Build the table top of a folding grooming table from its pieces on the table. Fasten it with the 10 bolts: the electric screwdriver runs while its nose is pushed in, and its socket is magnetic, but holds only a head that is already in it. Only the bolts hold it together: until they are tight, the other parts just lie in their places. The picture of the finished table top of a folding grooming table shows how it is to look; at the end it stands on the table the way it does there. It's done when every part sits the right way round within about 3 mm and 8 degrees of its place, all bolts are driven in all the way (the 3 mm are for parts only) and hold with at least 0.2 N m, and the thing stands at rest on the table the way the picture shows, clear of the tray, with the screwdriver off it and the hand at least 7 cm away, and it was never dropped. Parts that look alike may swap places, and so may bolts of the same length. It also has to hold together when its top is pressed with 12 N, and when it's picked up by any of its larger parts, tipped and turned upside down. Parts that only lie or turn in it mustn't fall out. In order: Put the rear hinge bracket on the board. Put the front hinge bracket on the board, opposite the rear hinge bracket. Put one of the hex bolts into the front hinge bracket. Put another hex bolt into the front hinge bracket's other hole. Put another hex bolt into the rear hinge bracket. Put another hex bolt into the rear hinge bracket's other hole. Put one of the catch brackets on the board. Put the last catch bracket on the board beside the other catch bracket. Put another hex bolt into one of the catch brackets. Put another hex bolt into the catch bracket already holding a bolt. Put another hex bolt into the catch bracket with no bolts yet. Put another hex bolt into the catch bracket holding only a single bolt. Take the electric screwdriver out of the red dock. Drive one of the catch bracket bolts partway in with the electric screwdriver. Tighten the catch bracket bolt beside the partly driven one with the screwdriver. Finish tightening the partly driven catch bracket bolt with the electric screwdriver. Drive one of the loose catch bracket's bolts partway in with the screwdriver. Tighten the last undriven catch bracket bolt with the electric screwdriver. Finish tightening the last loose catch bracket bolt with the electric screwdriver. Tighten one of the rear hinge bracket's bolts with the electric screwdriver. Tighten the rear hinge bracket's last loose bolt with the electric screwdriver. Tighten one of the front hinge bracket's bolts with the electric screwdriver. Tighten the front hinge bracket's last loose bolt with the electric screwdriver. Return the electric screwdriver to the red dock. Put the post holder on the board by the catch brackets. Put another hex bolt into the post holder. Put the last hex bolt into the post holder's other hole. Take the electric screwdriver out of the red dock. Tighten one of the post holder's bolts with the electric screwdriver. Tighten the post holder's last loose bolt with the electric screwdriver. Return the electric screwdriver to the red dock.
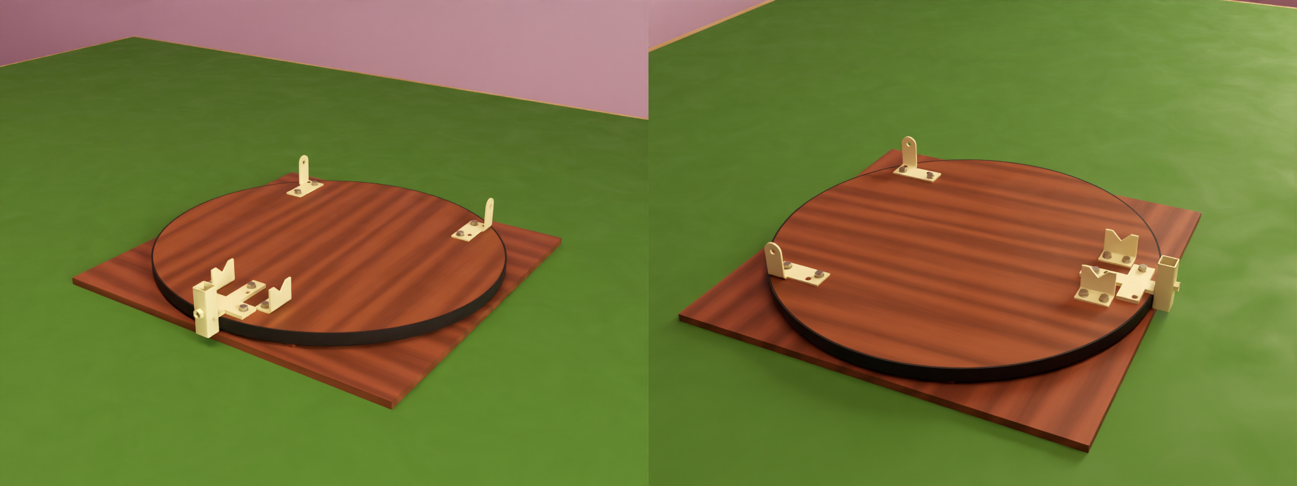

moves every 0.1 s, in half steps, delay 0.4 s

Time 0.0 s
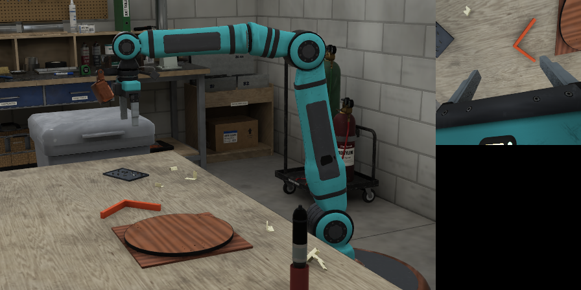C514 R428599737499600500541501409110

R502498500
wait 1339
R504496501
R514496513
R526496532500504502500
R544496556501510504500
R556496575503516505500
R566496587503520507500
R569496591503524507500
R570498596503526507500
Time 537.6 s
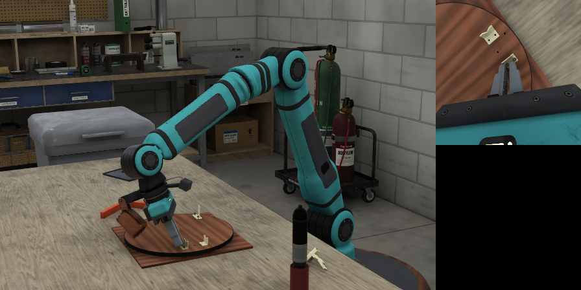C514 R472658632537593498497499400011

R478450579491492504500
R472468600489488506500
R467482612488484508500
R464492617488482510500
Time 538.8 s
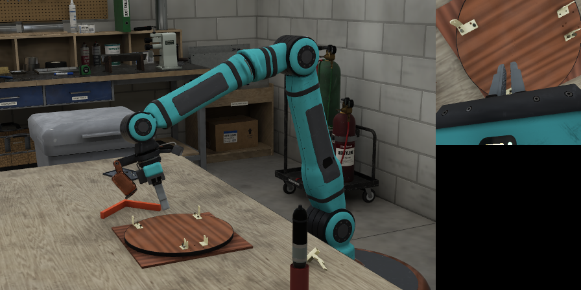C514 R460647672529595489518484403010

R465498615487478516500
R466502618487478516500
R466502618487476516500
R466502618486476518500
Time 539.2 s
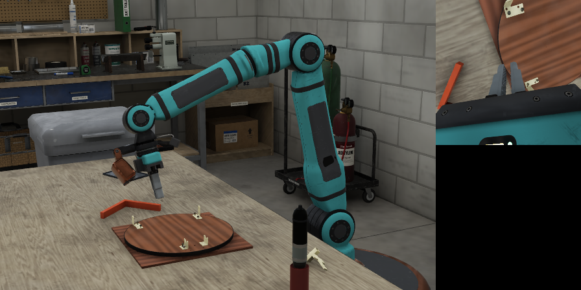C514 R454646691524596484531477408010

R466500618488476518500
R466498618488478518500
R465496615490478518500
R465496613490478518500
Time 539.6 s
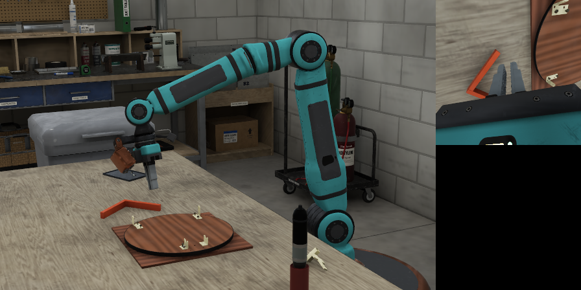C514 R447646716516596477548472417010

R463498613490476518500
R463502613490476518500
R463502613490478518500
R467498614490478518500
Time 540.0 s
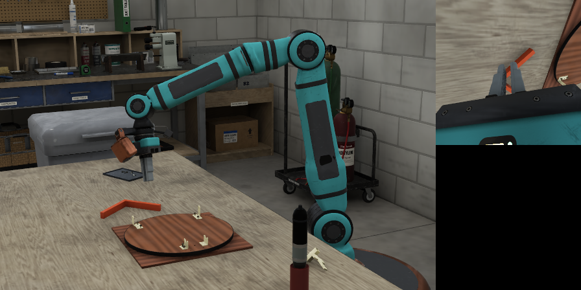C514 R440646738510595471563472428010

R469496612492478519500
R470498610492480519500
R468498610492480519500
R467494612492480519500
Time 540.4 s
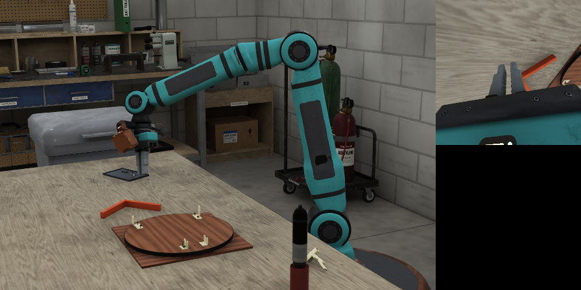C514 R433647759503594465576475440010

R467496614494480519500
R465496615494482519500
R465504613494484517500
R466510609497484516500
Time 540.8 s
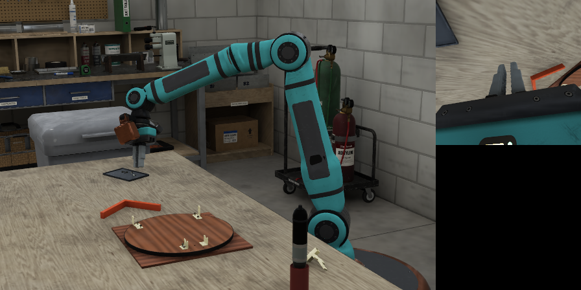C514 R428646778498592461585481451010

R470520596497486516500
R478534577497488514500
R485542552498490510500
R492542529498494508500
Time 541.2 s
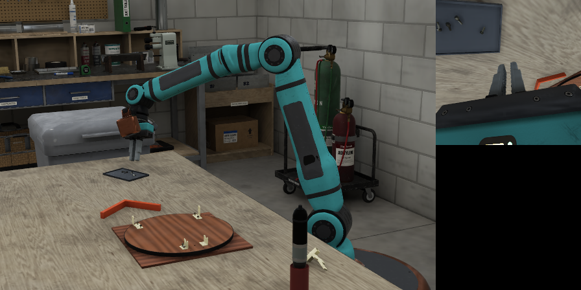C514 R420647802492589455593490465010

R497532514499496506500
R501518506
hold
R502498498
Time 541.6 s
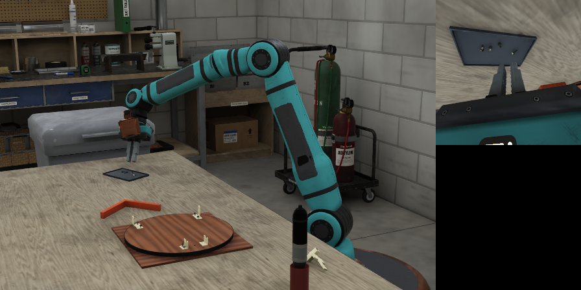C514 R416653818489587452596498473010

hold
hold
hold
hold
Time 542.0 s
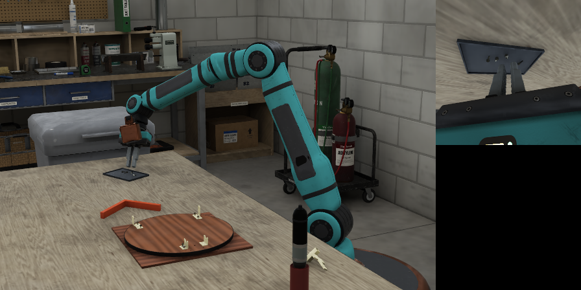C514 R415657820487586451597500475010

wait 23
R502502498
R502512498500502500500
R500522498
R500522500
R502516500502502500500
hold
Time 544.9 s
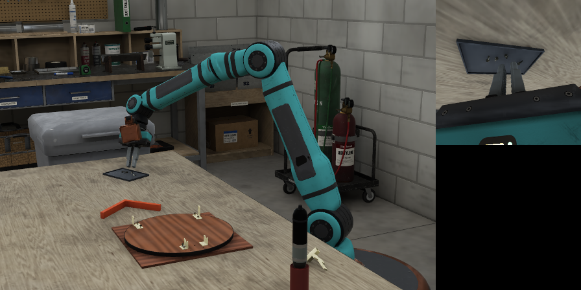C514 R415657820487587451597500475010

R502500498
hold
R502498500500500500496
hold
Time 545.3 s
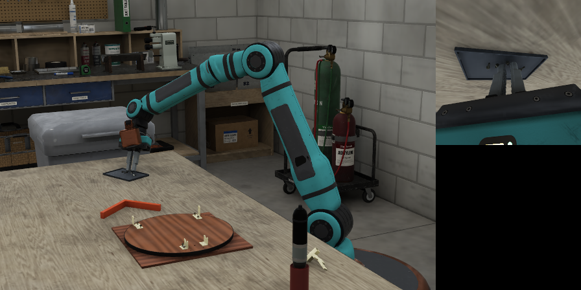C514 R415662820487587452596500473010

R502498500500500500497
hold
hold
R502496498
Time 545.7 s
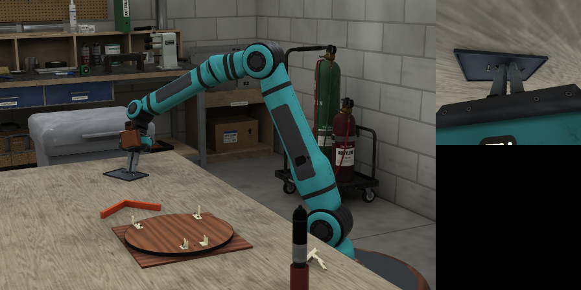C514 R415662820487587452596500473008

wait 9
R502494498
R503484496500498500500
R505474495500494500500
R508484491500484500500
R511500488500478500500
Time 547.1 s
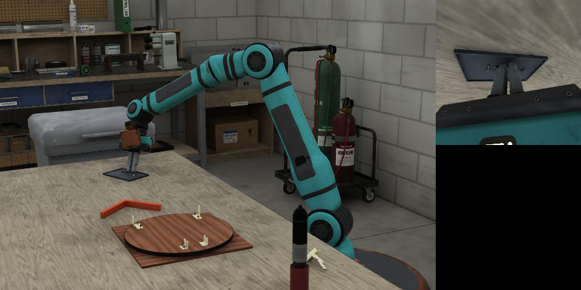C514 R415662820487587452596500473006

R508514489502482500500
R505514495502490500500
R504508499500496500500
hold
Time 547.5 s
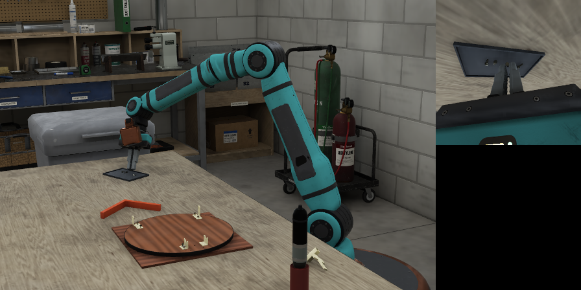C514 R416659819489587452597500477006

hold
hold
hold
hold
